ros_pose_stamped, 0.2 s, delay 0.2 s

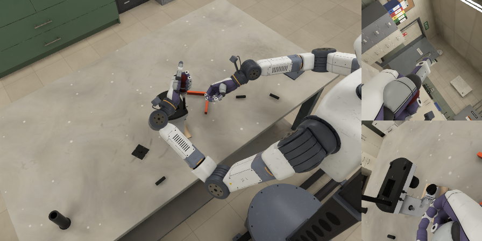R 513 169 196, -37 90 -25, 85 22 -48, 0, tips 18 41 106, 19 52 107, 7 44 67, -10 41 60, -21 40 55. L 528 224 379, -34 -92 18, -94 31 -16, 0, tips 68 -94 79, 22 -39 76, 5 -35 71, -11 -31 66, -29 -43 73. Base. Camera -72 686 1165, 49 -30 -81, -59 -80 -6
right_pose: {position: {x: 0.5131, y: 0.1687, z: 0.1963}, orientation: {x: -0.592, y: -0.522, z: -0.201, w: 0.579}}
right_gripper: {position: 0.0000}
right_thumb: {thumb_x: 0.0177, thumb_y: 0.0411, thumb_z: 0.1058}
right_index: {index_x: 0.0191, index_y: 0.0524, index_z: 0.1073}
right_middle: {middle_x: 0.0067, middle_y: 0.0443, middle_z: 0.0673}
right_ring: {ring_x: -0.0097, ring_y: 0.0411, ring_z: 0.0602}
right_little: {little_x: -0.0209, little_y: 0.0404, little_z: 0.0548}
left_pose: {position: {x: 0.5285, y: 0.2240, z: 0.3789}, orientation: {x: 0.323, y: -0.553, z: 0.488, w: 0.593}}
left_gripper: {position: 0.0000}
left_thumb: {thumb_x: 0.0681, thumb_y: -0.0938, thumb_z: 0.0789}
left_index: {index_x: 0.0216, index_y: -0.0388, index_z: 0.0764}
left_middle: {middle_x: 0.0048, middle_y: -0.0351, middle_z: 0.0713}
left_ring: {ring_x: -0.0110, ring_y: -0.0315, ring_z: 0.0663}
left_little: {little_x: -0.0286, little_y: -0.0433, little_z: 0.0732}
base: {forward: 0.0000, left: 0.0000, turn_left: 0.000}

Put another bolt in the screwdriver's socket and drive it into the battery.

right_pose: {position: {x: 0.5134, y: 0.1687, z: 0.1961}, orientation: {x: -0.592, y: -0.522, z: -0.201, w: 0.579}}
right_thumb: {thumb_x: 0.0173, thumb_y: 0.0415, thumb_z: 0.1050}
right_index: {index_x: 0.0191, index_y: 0.0508, index_z: 0.1062}
right_middle: {middle_x: 0.0067, middle_y: 0.0444, middle_z: 0.0675}
right_ring: {ring_x: -0.0098, ring_y: 0.0411, ring_z: 0.0601}
right_little: {little_x: -0.0206, little_y: 0.0404, little_z: 0.0550}
left_pose: {position: {x: 0.5289, y: 0.2238, z: 0.3739}, orientation: {x: 0.324, y: -0.552, z: 0.487, w: 0.594}}
left_thumb: {thumb_x: 0.0636, thumb_y: -0.0959, thumb_z: 0.0796}
left_index: {index_x: 0.0216, index_y: -0.0386, index_z: 0.0725}
left_middle: {middle_x: 0.0050, middle_y: -0.0373, middle_z: 0.0659}
left_ring: {ring_x: -0.0110, ring_y: -0.0337, ring_z: 0.0617}
left_little: {little_x: -0.0287, little_y: -0.0438, little_z: 0.0721}
